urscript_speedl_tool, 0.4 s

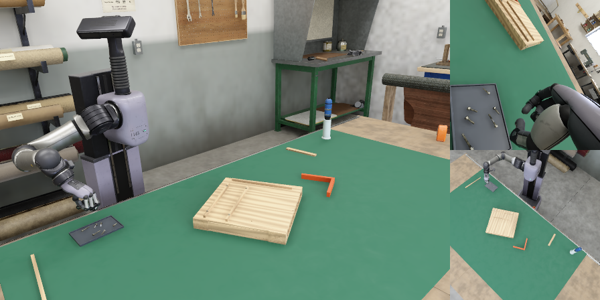R -456 565 960, 0 100 0, 96 0 -27, 4, tips 14 28 91, 15 51 91, 6 36 62, -9 34 55. Base. Camera 654, -2 37 93, 100 4 0

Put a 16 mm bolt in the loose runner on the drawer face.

speedl(in_tool([0.047, 0.048, 0.139, 0.01, -0.01, -0.01]), a=5)
rq_move(243)
set_thumb([0.000, 0.000, 0.000])
set_index([0.000, 0.000, 0.000])
set_middle([0.000, 0.000, 0.000])
set_ring([0.000, 0.000, 0.000])
set_base([0.000, 0.000, 0.000])
